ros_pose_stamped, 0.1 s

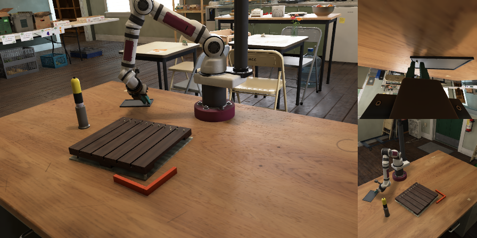R 60 -340 22, -65 -27 -71, 38 -92 0, 12. Camera 1049 673 506, -71 -59 -38, -62 78 -7
pose: {position: {x: 0.0599, y: -0.3396, z: 0.0217}, orientation: {x: 0.907, y: 0.181, z: -0.374, w: 0.075}}
gripper: {position: 0.0121}

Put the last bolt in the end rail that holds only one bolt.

pose: {position: {x: 0.0614, y: -0.3435, z: 0.0215}, orientation: {x: 0.907, y: 0.181, z: -0.373, w: 0.076}}
